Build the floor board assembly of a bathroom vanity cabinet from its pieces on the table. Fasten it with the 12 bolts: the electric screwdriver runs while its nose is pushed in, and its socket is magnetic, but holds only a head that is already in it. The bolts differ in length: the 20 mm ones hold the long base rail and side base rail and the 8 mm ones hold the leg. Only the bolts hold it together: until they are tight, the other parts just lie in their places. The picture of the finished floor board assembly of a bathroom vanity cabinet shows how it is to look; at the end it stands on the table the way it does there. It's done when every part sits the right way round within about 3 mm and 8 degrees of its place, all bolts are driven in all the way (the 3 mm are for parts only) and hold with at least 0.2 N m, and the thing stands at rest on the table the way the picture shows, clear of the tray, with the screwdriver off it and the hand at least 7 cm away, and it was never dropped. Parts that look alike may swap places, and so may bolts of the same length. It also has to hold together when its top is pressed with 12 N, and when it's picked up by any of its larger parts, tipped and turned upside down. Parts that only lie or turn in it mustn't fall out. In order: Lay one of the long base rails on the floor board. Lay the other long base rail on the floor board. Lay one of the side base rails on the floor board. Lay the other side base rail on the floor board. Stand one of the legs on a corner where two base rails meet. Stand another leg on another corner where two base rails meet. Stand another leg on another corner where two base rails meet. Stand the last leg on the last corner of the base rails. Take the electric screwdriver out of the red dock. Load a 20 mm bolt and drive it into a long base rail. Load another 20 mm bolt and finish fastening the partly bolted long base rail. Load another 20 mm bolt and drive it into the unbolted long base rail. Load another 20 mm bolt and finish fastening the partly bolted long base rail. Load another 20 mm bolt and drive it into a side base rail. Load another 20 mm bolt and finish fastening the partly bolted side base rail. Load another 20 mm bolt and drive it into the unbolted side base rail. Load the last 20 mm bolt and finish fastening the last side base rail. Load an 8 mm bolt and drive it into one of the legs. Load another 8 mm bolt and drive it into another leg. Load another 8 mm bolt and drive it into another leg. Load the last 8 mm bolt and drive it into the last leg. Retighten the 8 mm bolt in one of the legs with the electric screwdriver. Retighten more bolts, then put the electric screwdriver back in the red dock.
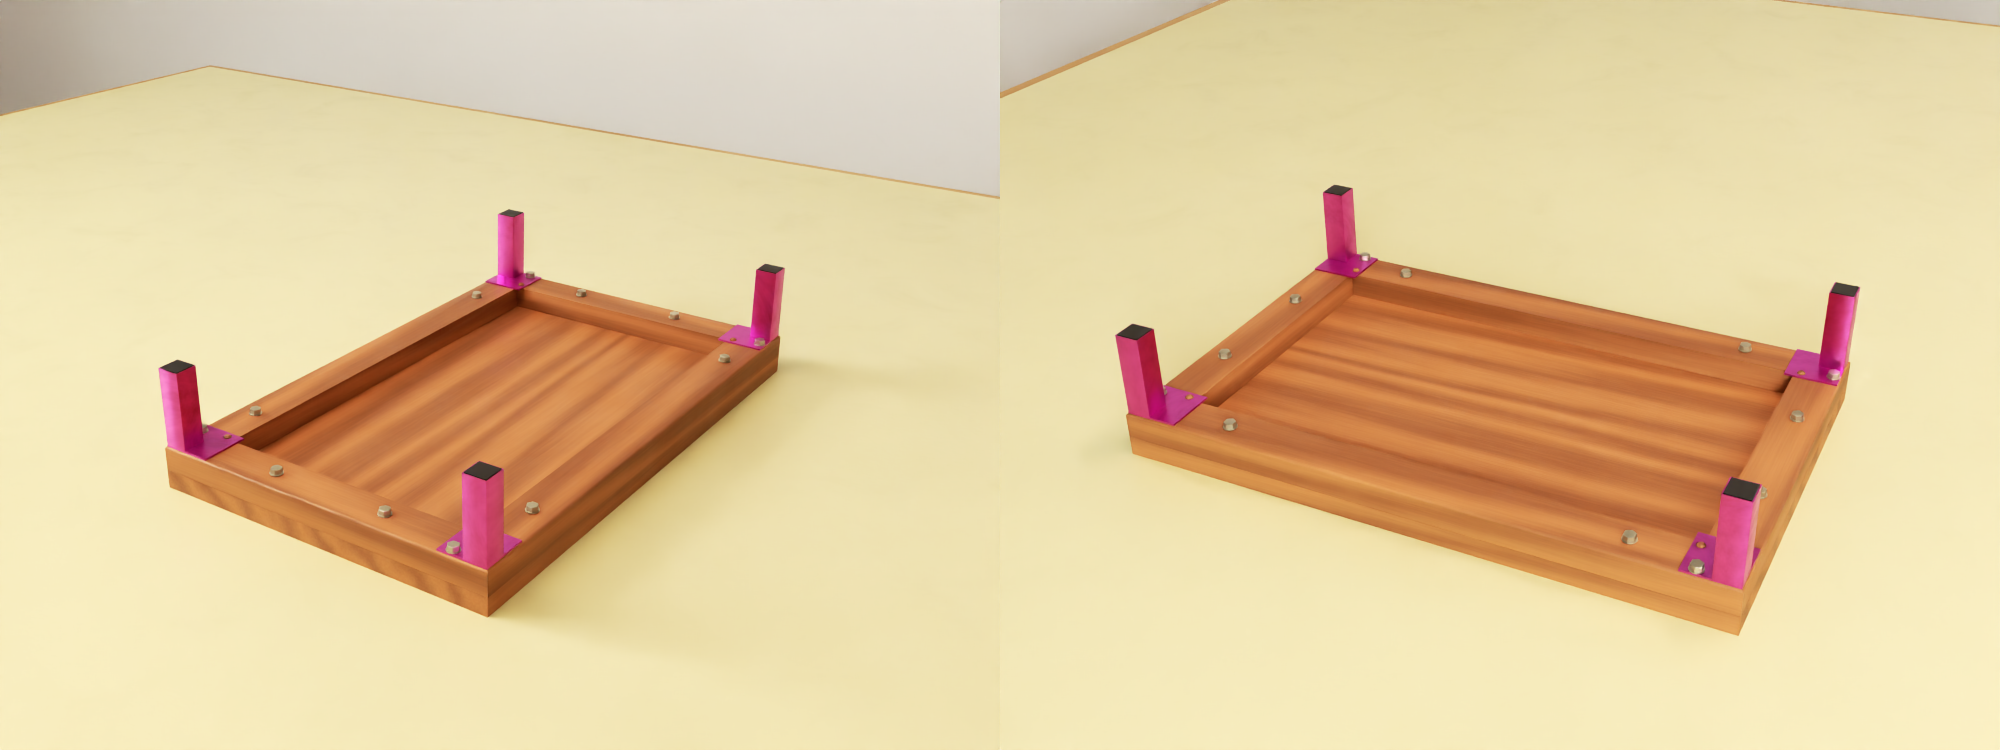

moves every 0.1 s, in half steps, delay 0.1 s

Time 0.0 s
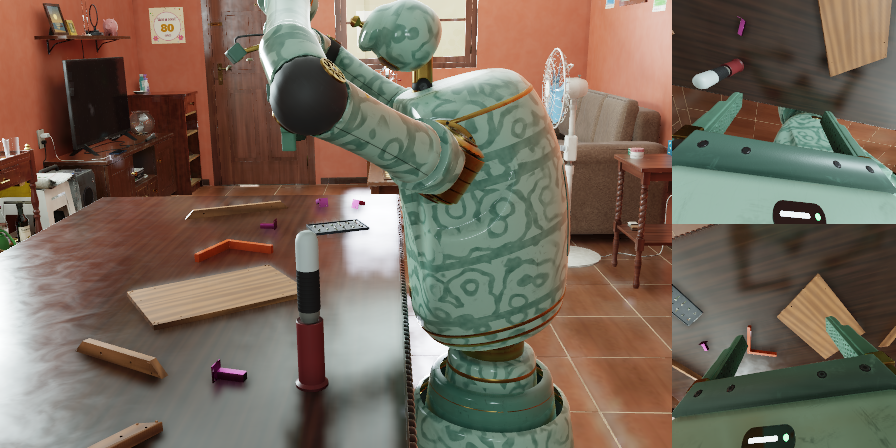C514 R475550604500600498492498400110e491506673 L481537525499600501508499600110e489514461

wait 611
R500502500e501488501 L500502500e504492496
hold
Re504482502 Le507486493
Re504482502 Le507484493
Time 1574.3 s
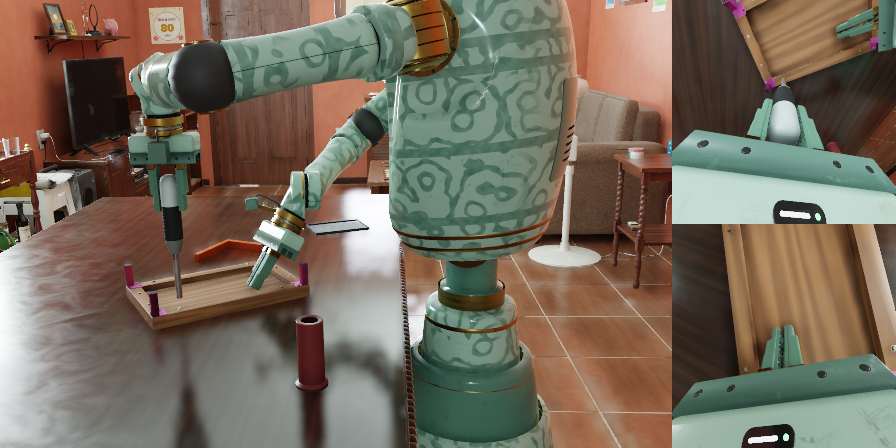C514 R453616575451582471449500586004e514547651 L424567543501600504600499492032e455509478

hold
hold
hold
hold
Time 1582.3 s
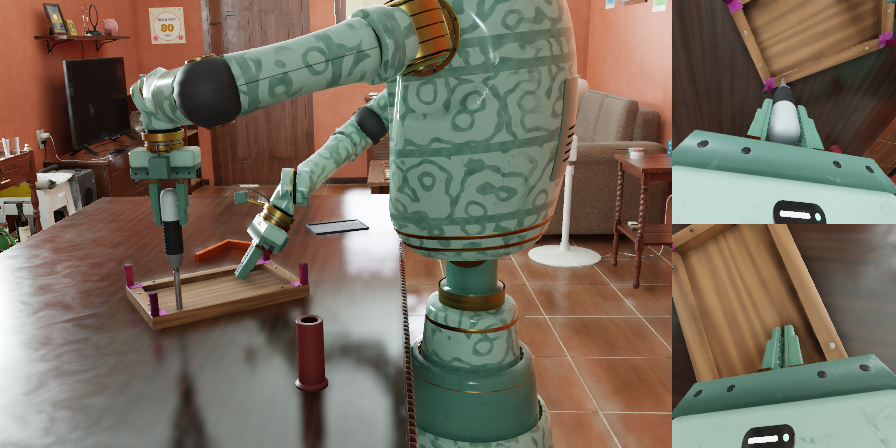C514 R444616591445582483470500595004e516546656 L424573542501600504600499492032e456514478

hold
hold
hold
hold
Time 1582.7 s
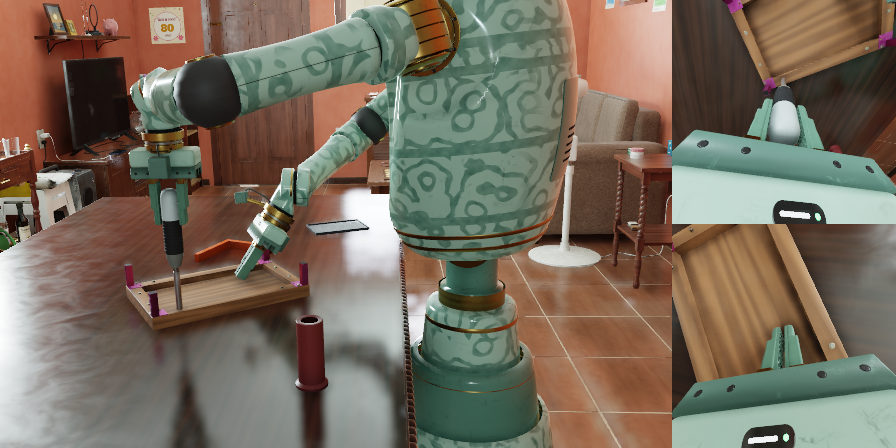C514 R444616591445582483470500595004e516547656 L424573542501600504600499492032e456514478

hold
hold
L500488497
L500450497
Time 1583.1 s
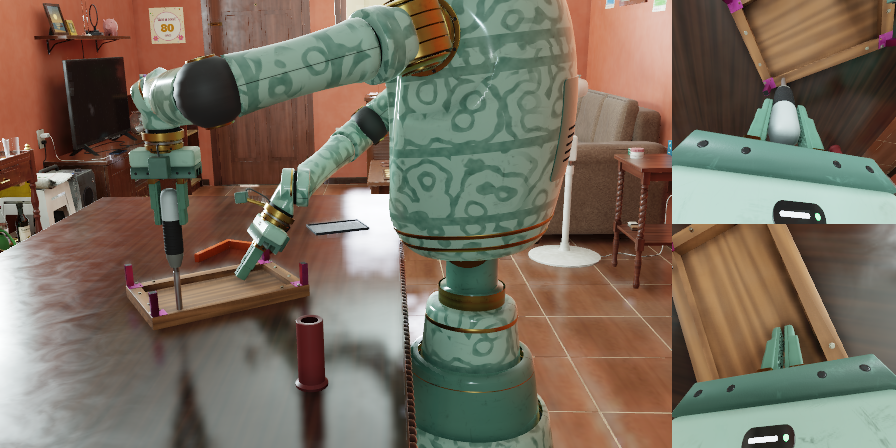C514 R444616591445582483470500595004e516547656 L424573542501600504600499492032e456514478

L507428502
L519426509
L535444520
L550464531
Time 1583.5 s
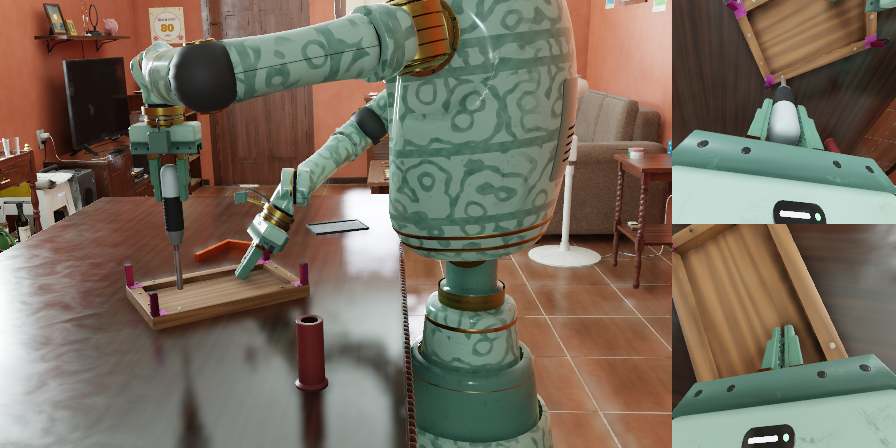C514 R444616591445582483470500595004e516547656 L426561543501600504600499492032e456508477

L565480538
L576490544
L579494547
L580494549
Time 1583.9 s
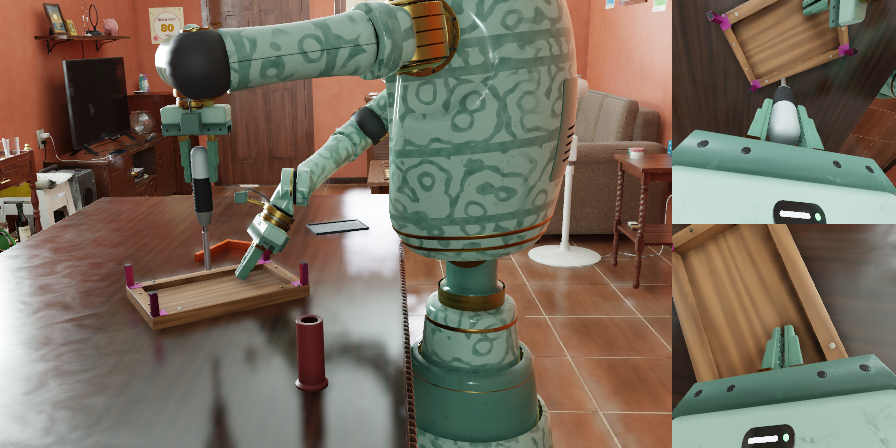C514 R444616591445582483470500595004e516547656 L439556551501600504600499492032e454505480

L581494548
L581492548
L575496543
L566502537
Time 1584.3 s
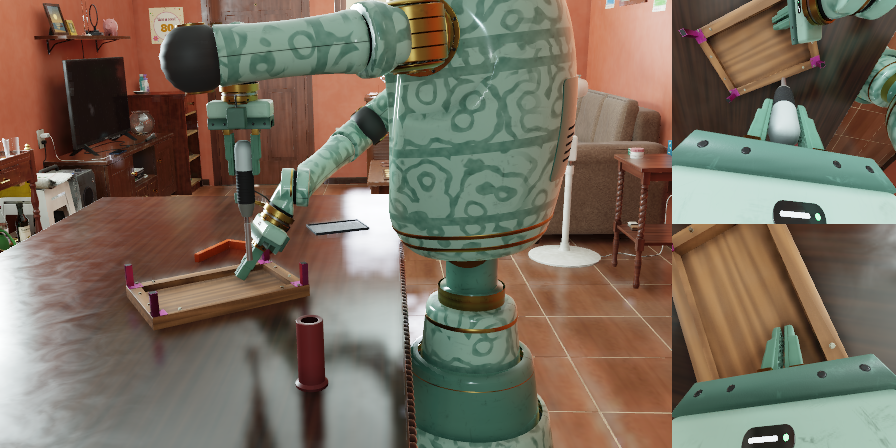C514 R444616591445582483470500595004e516547656 L457555561501600504600499492032e450503489

L551512529
L533524518
L517534509
L506538503
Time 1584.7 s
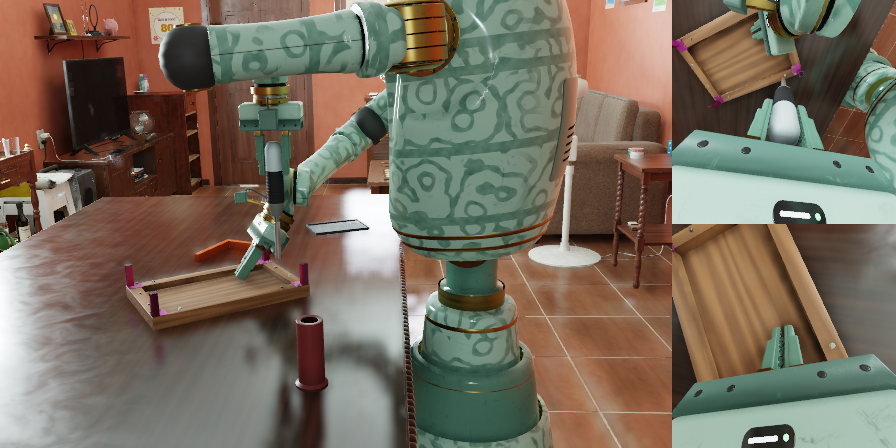C514 R444616591445582483470500595004e516547656 L468558568501600504600499492032e448504498

L500532500
L500522500
L501512499
hold
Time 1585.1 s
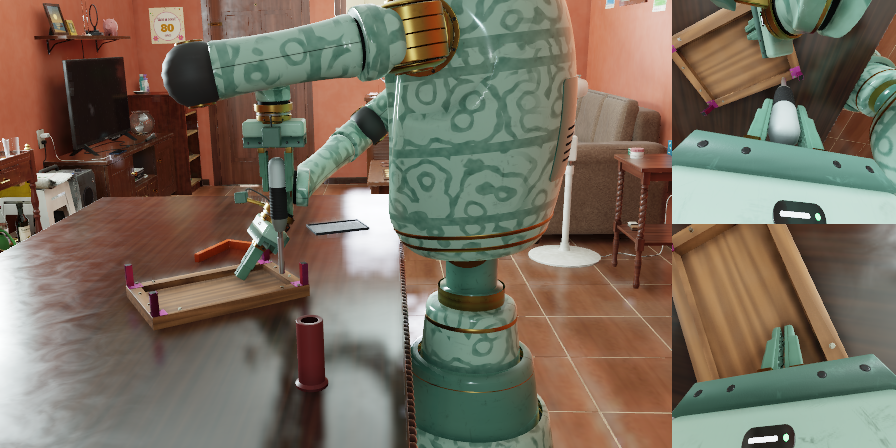C514 R444616591445582483470500595004e516547656 L468565568501600504600499492032e448509499

L500498500
hold
hold
hold
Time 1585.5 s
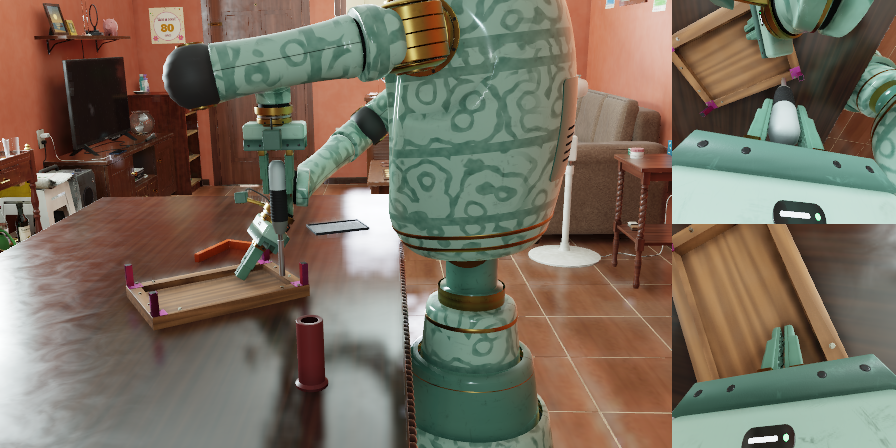C514 R444616591445582483470500595004e516547656 L469566568501600504600499492032e449509499

hold
hold
hold
hold
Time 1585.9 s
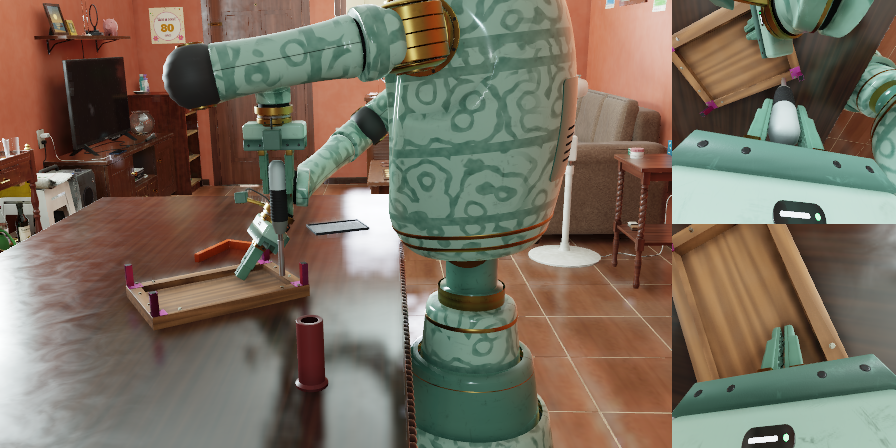C514 R444616591445582483470500595004e516547656 L469566568501600504600499492032e449509499

hold
hold
hold
hold
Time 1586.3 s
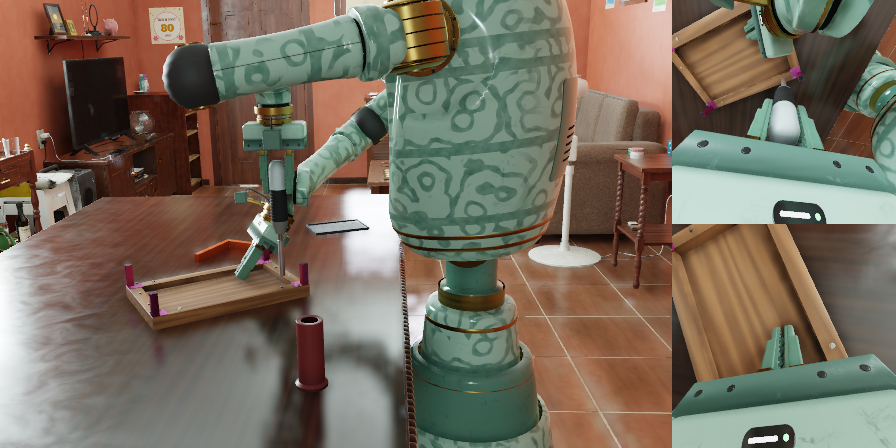C514 R444616591445582483470500595004e516547656 L469566568501600504600499492032e449509499

hold
hold
hold
hold
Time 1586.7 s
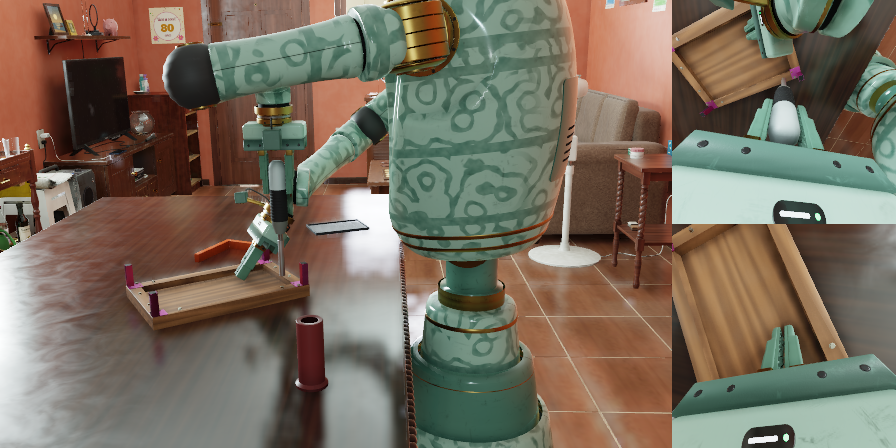C514 R444616591445582483470500595004e516547656 L469566568501600504600499492032e449509499

hold
hold
hold
hold
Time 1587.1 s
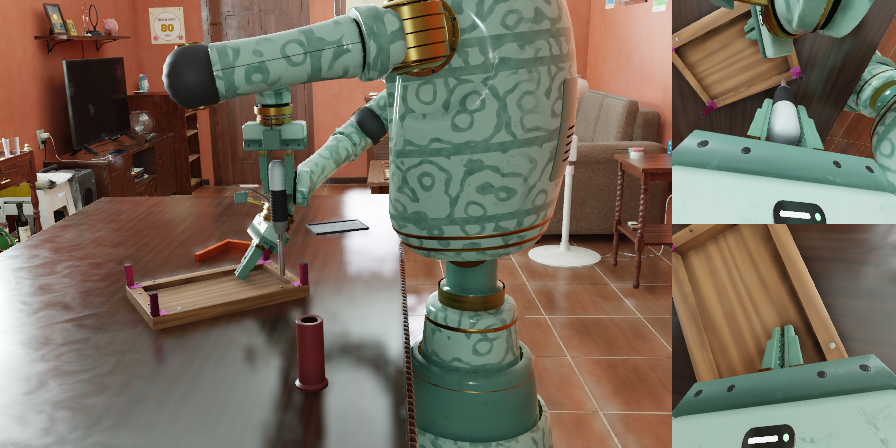C514 R444616591445582483470500595004e516547656 L469566568501600504600499492032e449509499

hold
hold
hold
hold
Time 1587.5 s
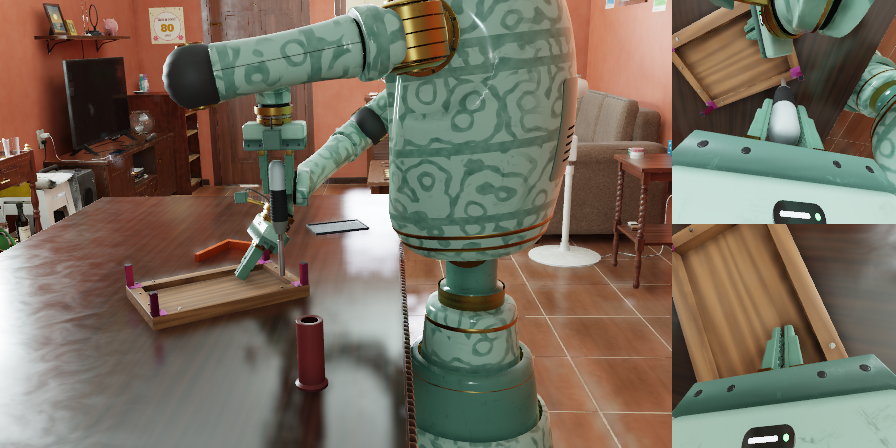C514 R444616591445582483470500595004e516547656 L469566568501600504600499492032e449509499

hold
hold
hold
hold
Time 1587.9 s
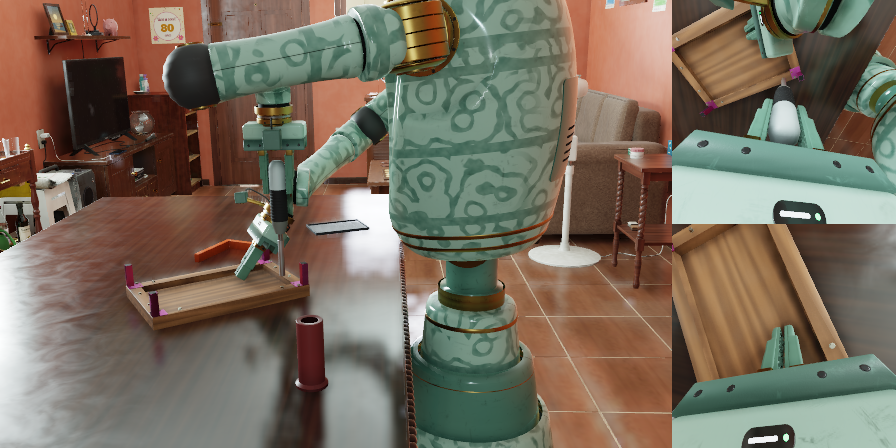C514 R444616591445582483470500595004e516547656 L469566568501600504600499492032e449509499

hold
hold
hold
hold
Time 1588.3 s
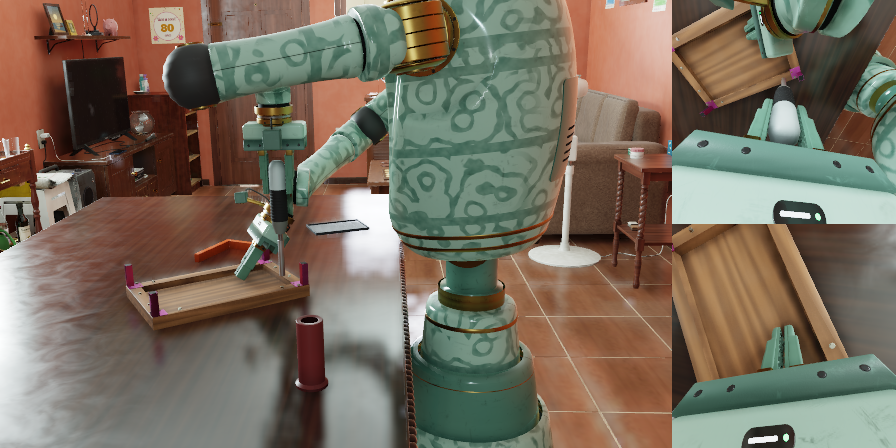C514 R444616591445582483470500595004e516547656 L469566568501600504600499492032e449509499

hold
hold
hold
hold
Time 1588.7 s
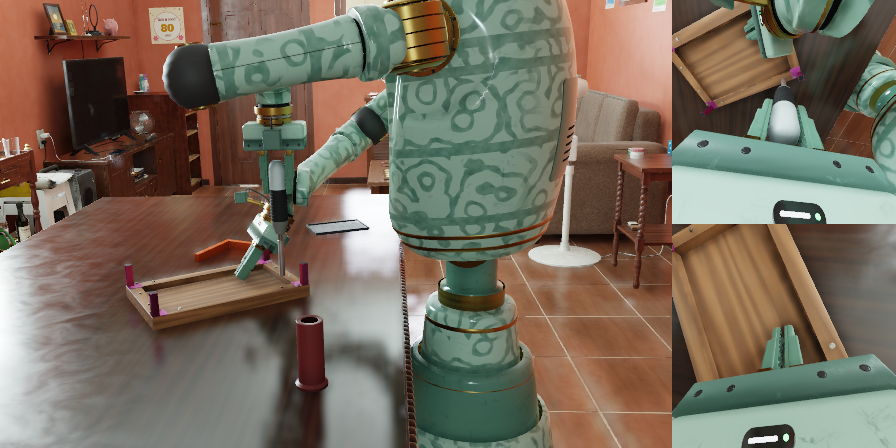C514 R444616591445582483470500595004e516547656 L469566568501600504600499492032e449509499

hold
hold
hold
hold
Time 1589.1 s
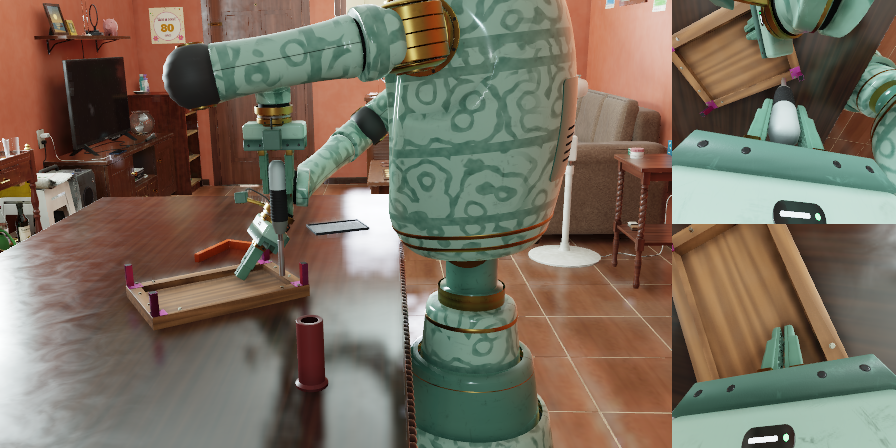C514 R444616591445582483470500595004e516547656 L469566568501600504600499492032e449509499

hold
hold
hold
hold
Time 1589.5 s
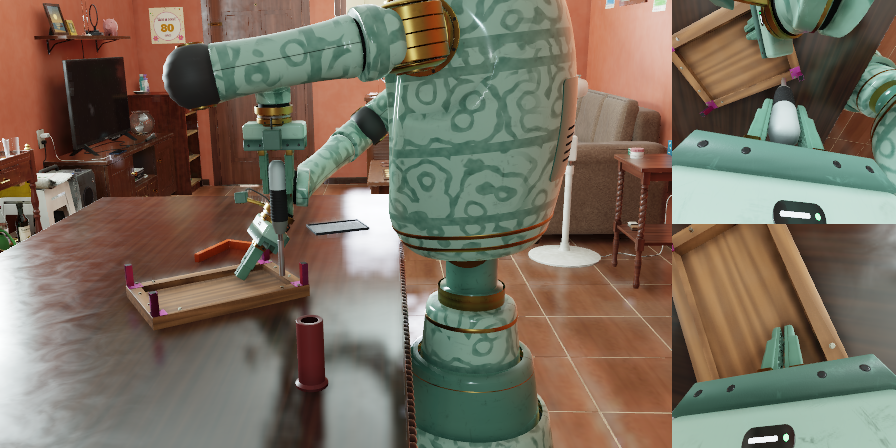C514 R444616591445582483470500595004e516547656 L469566568501600504600499492032e449509499

hold
hold
hold
hold
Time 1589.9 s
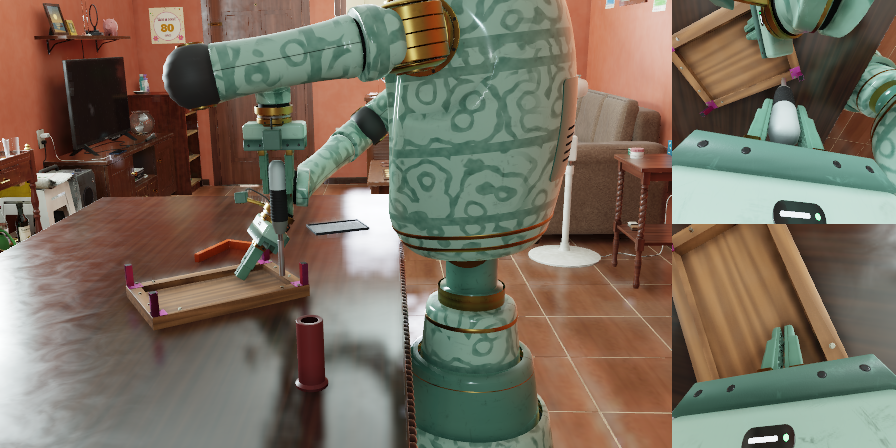C514 R444616591445582483470500595004e516547656 L469566568501600504600499492032e449509499

hold
hold
hold
hold
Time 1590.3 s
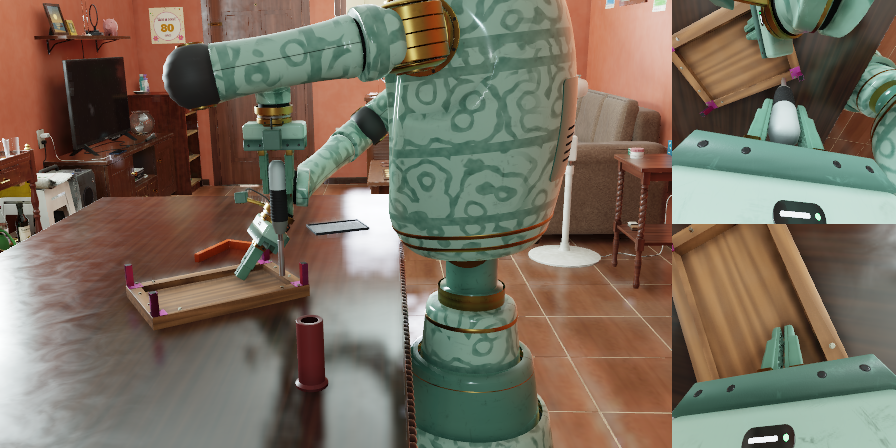C514 R444616591445582483470500595004e516547656 L469566568501600504600499492032e449509499

hold
hold
hold
hold
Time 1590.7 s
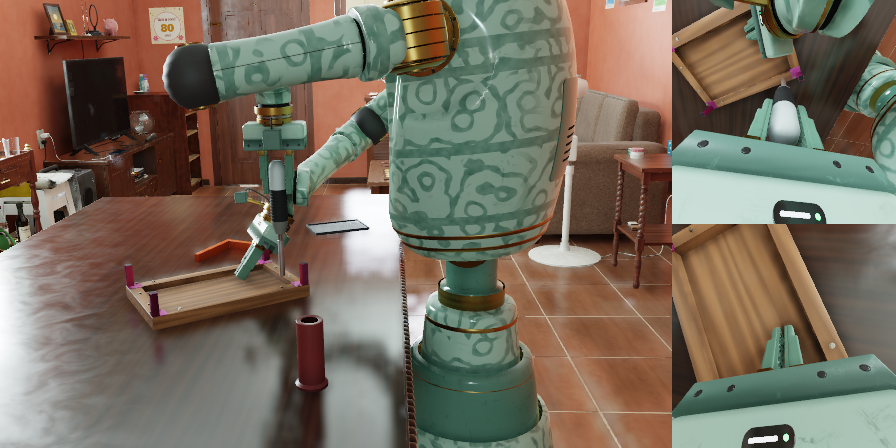C514 R444616591445582483470500595004e516547656 L469566568501600504600499492032e449509499

hold
hold
hold
hold
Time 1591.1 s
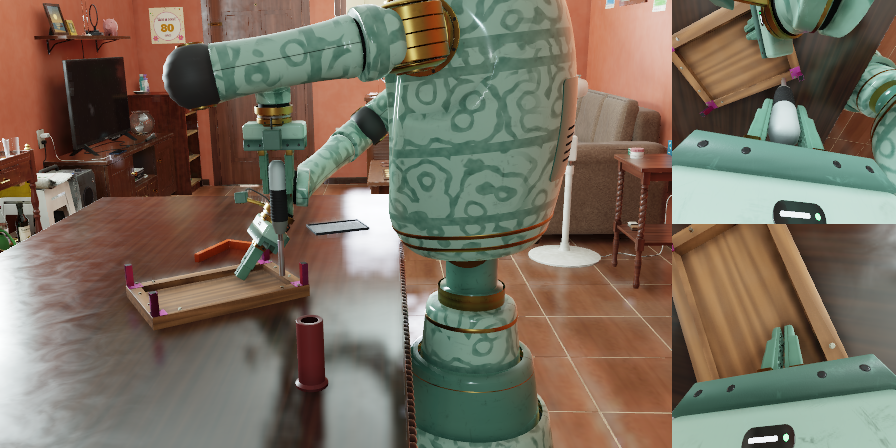C514 R444616591445582483470500595004e516547656 L469566568501600504600499492032e449509499

hold
hold
hold
hold
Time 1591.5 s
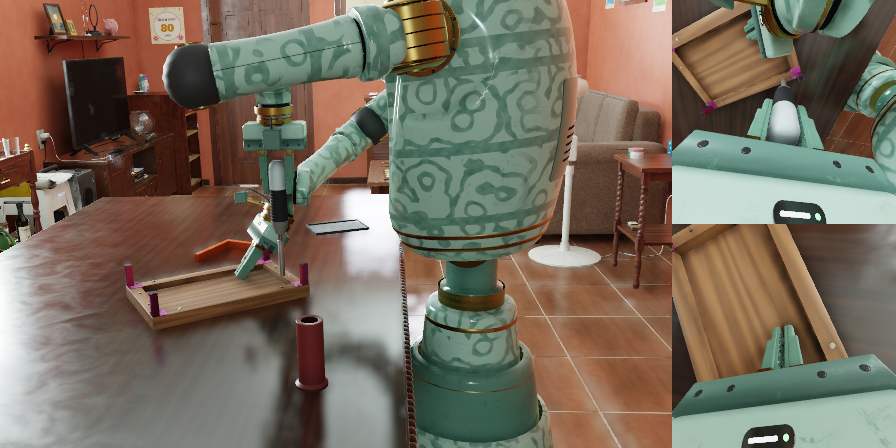C514 R444616591445582483470500595004e516547656 L469566568501600504600499492032e449509499

hold
hold
hold
hold
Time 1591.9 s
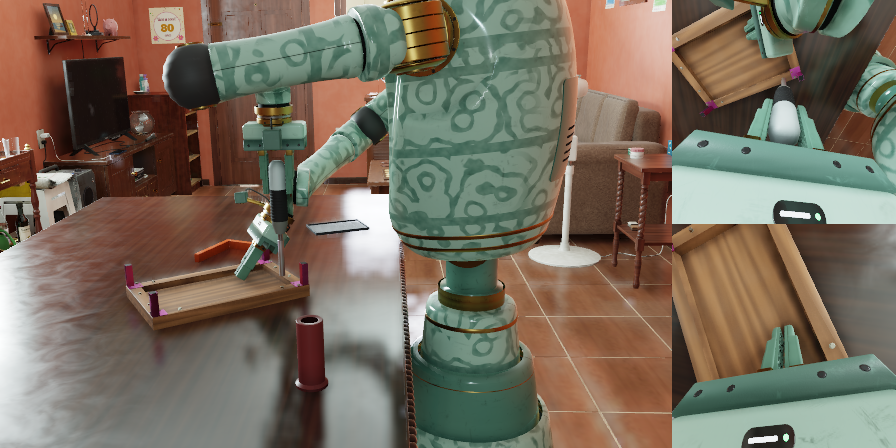C514 R444616591445582483470500595004e516547656 L469566568501600504600499492032e449509499

hold
hold
hold
hold
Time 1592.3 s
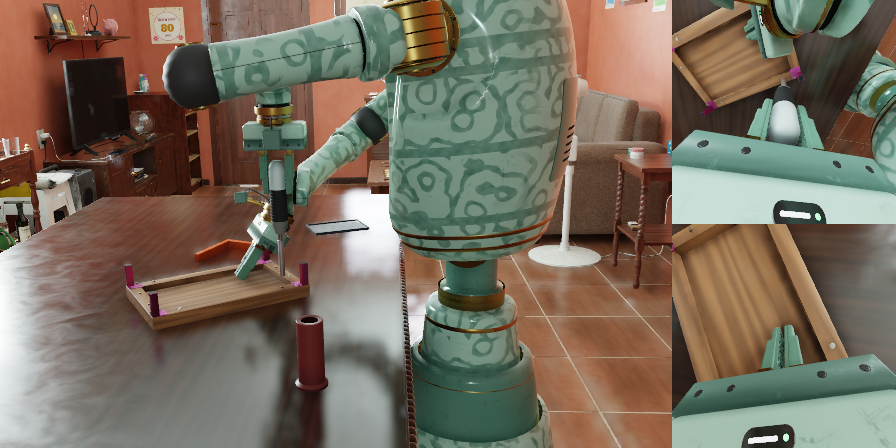C514 R444616591445582483470500595004e516547656 L469566568501600504600499492032e449509499

hold
hold
hold
hold
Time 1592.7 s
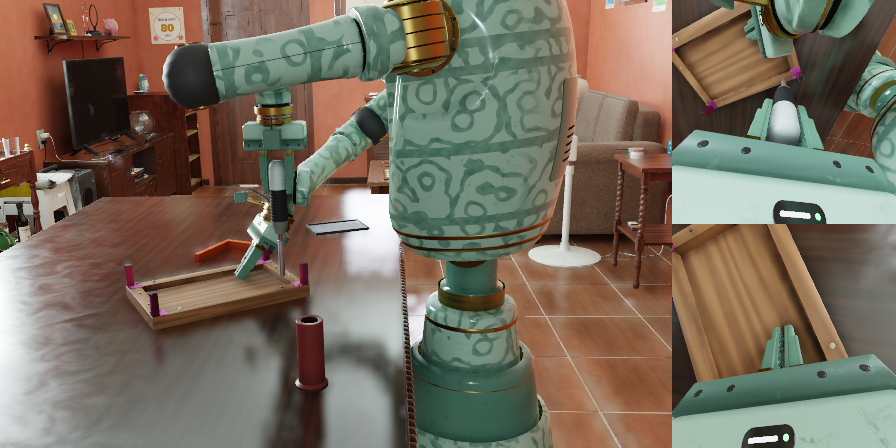C514 R444616591445582483470500595004e516547656 L469566568501600504600499492032e449509499

hold
hold
hold
hold
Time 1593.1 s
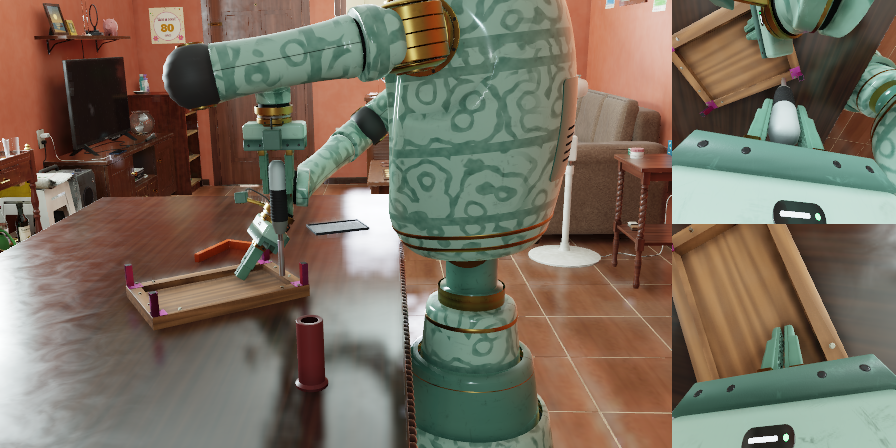C514 R444616591445582483470500595004e516547656 L469566568501600504600499492032e449509499

hold
hold
hold
hold
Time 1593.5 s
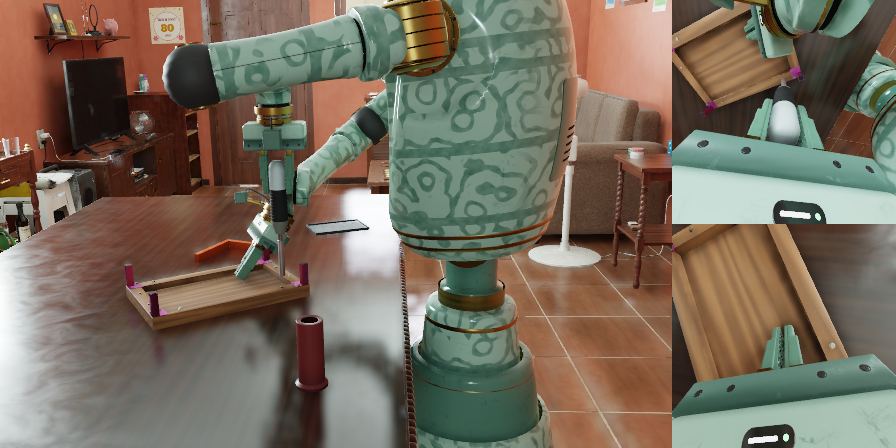C514 R444616591445582483470500595004e516547656 L469566568501600504600499492032e449509499

hold
hold
hold
hold
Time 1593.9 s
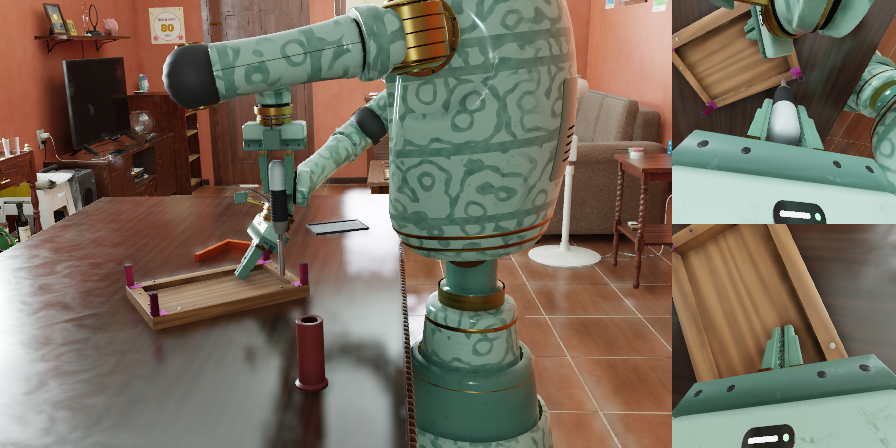C514 R444616591445582483470500595004e516547656 L469566568501600504600499492032e449509499

hold
hold
hold
hold
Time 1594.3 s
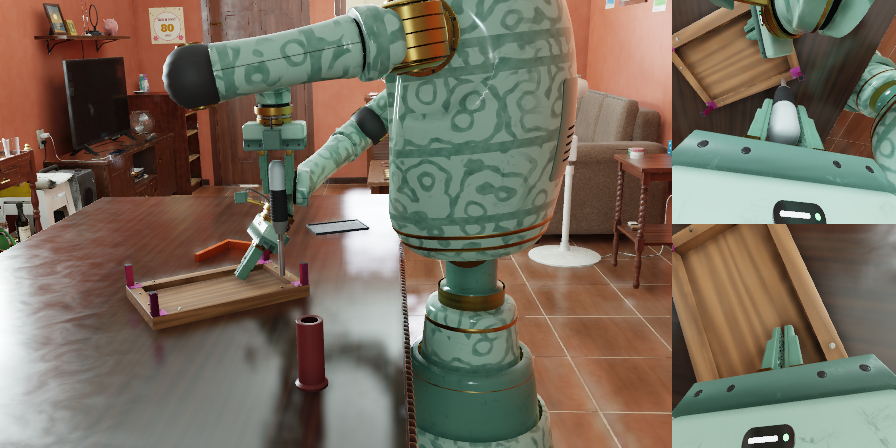C514 R444616591445582483470500595004e516547656 L469566568501600504600499492032e449509499

hold
hold
hold
hold
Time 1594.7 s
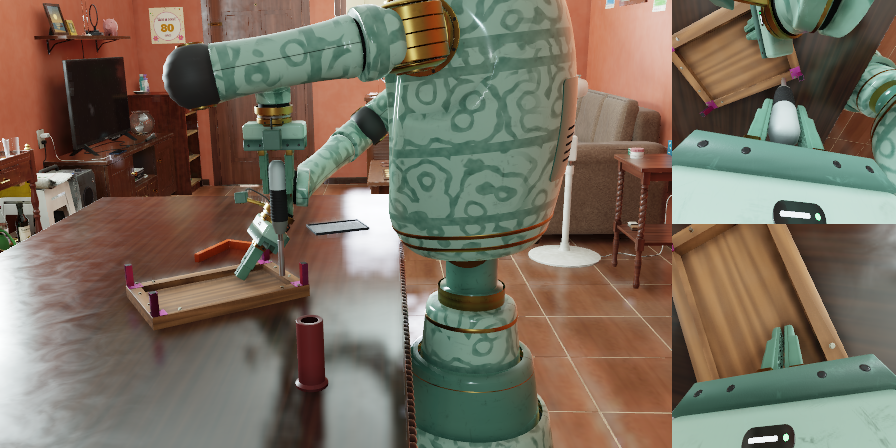C514 R444616591445582483470500595004e516547656 L469566568501600504600499492032e449509499

hold
hold
hold
hold
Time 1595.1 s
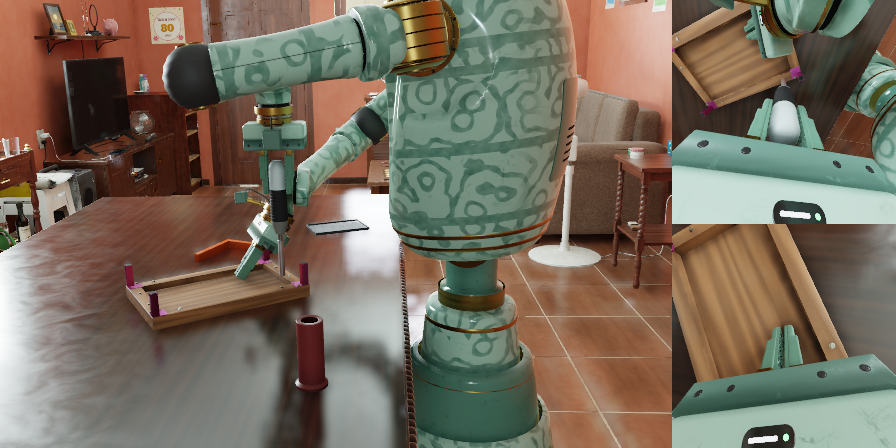C514 R444616591445582483470500595004e516547656 L469566568501600504600499492032e449509499

hold
hold
hold
hold
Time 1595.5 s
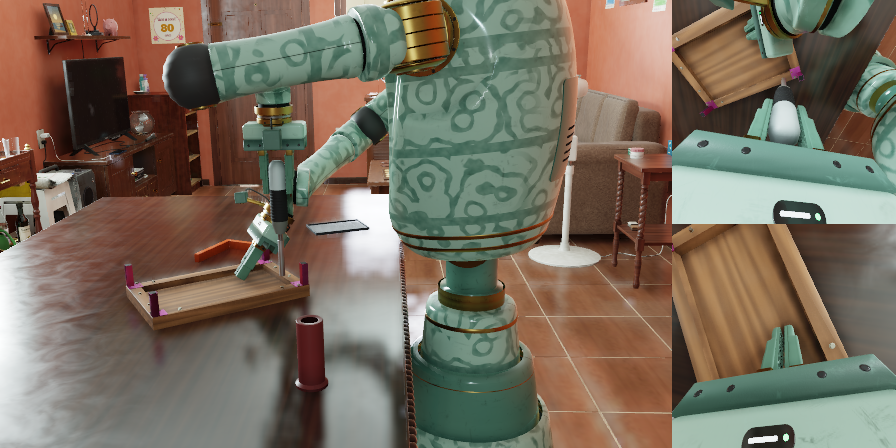C514 R444616591445582483470500595004e516547656 L469566568501600504600499492032e449509499

hold
hold
hold
hold
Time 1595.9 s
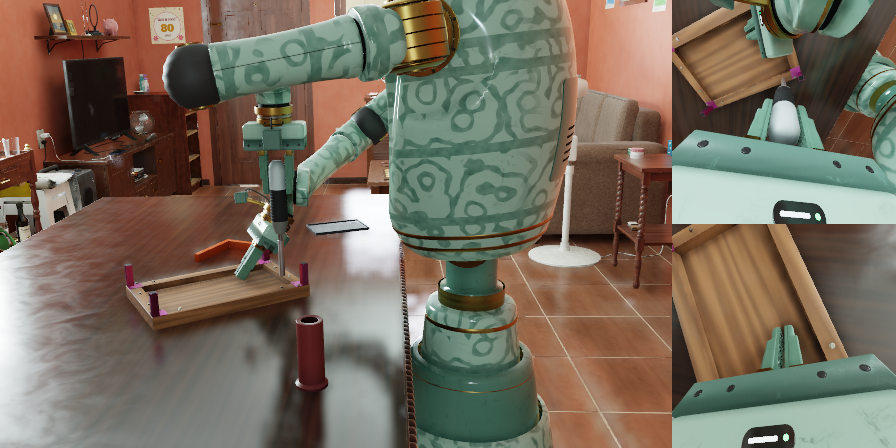C514 R444616591445582483470500595004e516547656 L469566568501600504600499492032e449509499

hold
hold
hold
hold
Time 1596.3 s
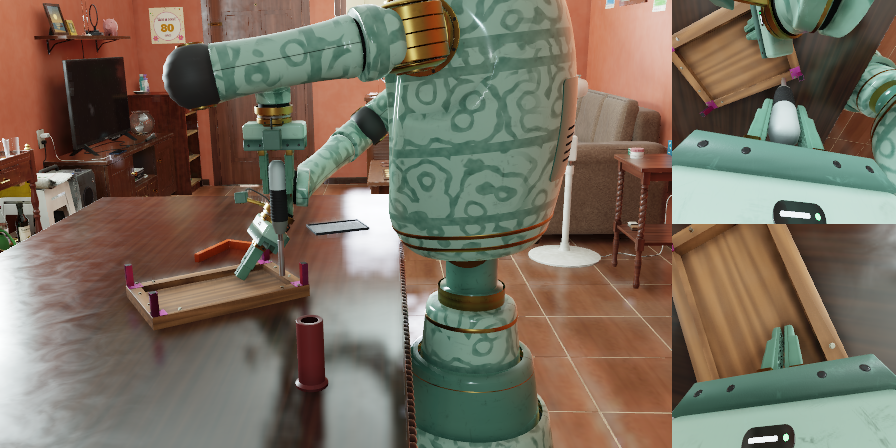C514 R444616591445582483470500595004e516547656 L469566568501600504600499492032e449509499

hold
hold
hold
hold
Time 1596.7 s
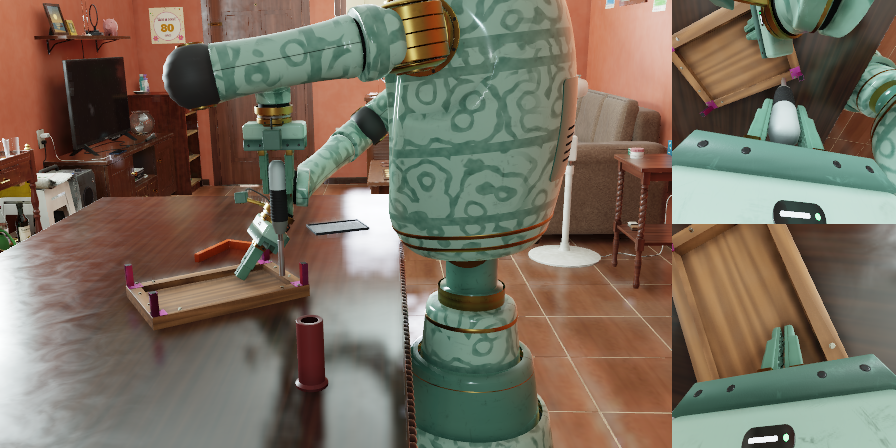C514 R444616591445582483470500595004e516547656 L469566568501600504600499492032e449509499

hold
hold
hold
hold
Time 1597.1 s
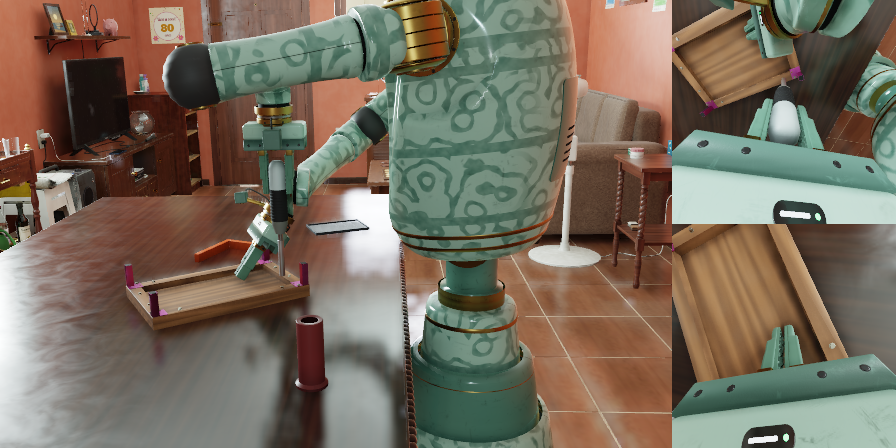C514 R444616591445582483470500595004e516547656 L469566568501600504600499492032e449509499

hold
hold
hold
hold
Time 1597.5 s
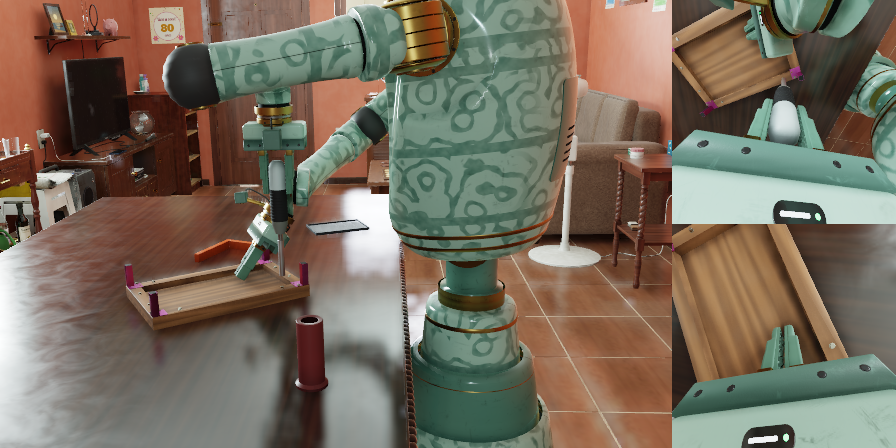C514 R444616591445582483470500595004e516547656 L469566568501600504600499492032e449509499

hold
hold
hold
hold
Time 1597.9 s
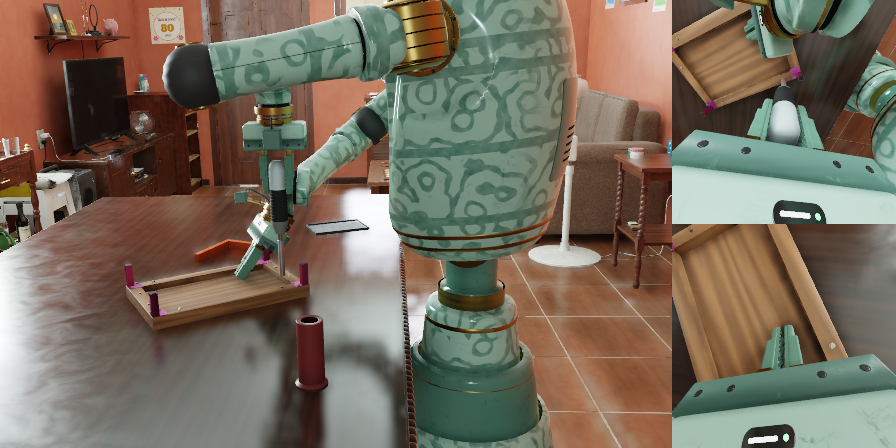C514 R444616591445582483470500595004e516547656 L469566568501600504600499492032e449509499

hold
hold
hold
hold
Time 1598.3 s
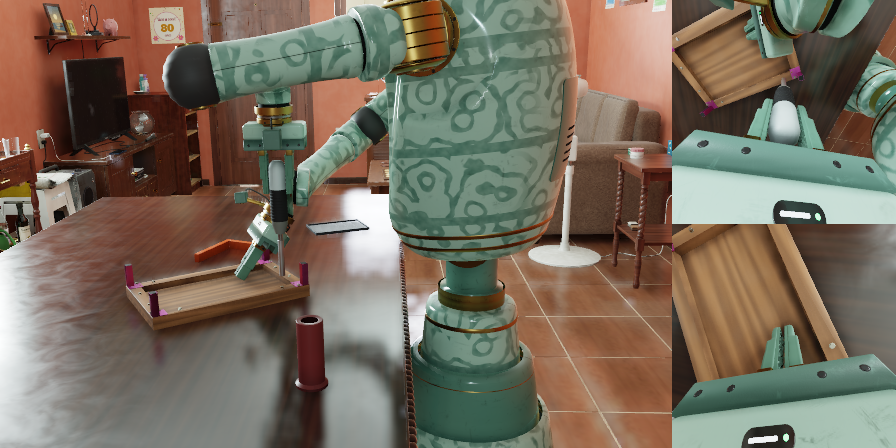C514 R444616591445582483470500595004e516547656 L469566568501600504600499492032e449509499

hold
hold
hold
hold
